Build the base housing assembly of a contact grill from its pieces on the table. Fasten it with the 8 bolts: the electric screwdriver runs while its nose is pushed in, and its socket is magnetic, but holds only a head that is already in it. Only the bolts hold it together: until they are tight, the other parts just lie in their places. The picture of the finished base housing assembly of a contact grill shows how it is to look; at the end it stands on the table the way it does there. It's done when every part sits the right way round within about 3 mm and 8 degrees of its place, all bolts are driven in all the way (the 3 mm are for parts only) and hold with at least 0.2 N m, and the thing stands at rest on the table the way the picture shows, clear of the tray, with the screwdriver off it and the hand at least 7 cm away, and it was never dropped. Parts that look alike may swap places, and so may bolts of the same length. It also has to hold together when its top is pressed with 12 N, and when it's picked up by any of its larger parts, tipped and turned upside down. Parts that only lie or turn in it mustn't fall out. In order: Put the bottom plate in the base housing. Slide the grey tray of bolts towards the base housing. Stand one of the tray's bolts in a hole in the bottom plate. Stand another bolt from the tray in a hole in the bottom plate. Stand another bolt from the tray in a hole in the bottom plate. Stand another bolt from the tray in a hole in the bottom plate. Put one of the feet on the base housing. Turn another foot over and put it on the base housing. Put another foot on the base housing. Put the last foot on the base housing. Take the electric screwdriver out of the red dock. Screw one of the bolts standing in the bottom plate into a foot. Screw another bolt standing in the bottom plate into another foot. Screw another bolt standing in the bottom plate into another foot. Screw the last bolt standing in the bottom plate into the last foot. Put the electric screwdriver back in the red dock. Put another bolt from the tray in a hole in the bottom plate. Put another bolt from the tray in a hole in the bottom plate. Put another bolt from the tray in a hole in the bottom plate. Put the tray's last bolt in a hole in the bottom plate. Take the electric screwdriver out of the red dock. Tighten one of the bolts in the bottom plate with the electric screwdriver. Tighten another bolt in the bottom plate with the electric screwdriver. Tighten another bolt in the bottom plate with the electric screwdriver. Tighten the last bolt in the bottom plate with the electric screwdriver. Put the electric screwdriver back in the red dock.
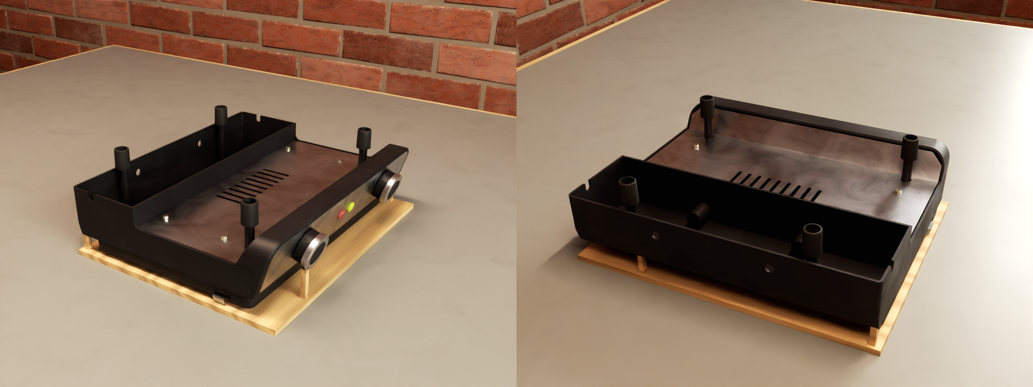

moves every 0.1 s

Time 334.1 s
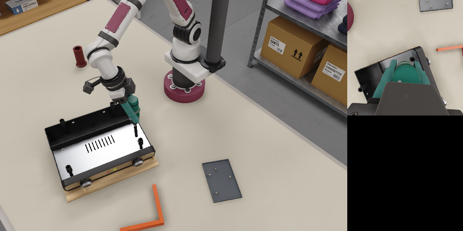C549 R469696416531595499499499400035

R496500497502523502500
R495500497502528502500
R494500497503529503500
R494500497503529503500
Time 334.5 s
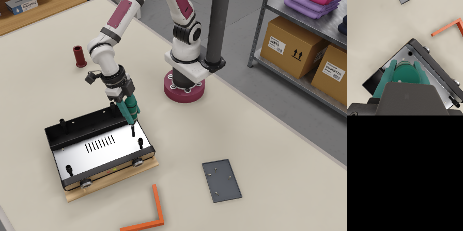C549 R467696415525596491461501408035

R494500497503529502500
R495500498503529501500
R495500498503529501500
R495500498504530501500
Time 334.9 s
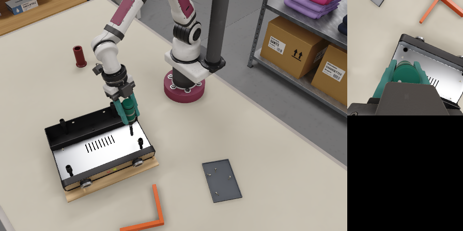C549 R466697413518597486427504432035

R494499497504530501500
R494500498504529500500
R495500499503529500500
R495500499503529500500
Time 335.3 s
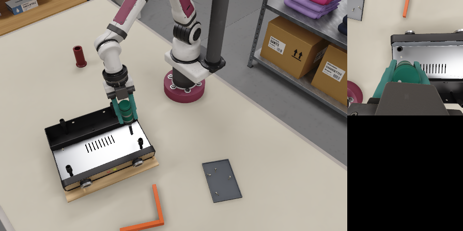C549 R464697412512598484406506468035

R494500498503529499500
R494500498503529498500
R495500498503529498500
R495500498503529498500
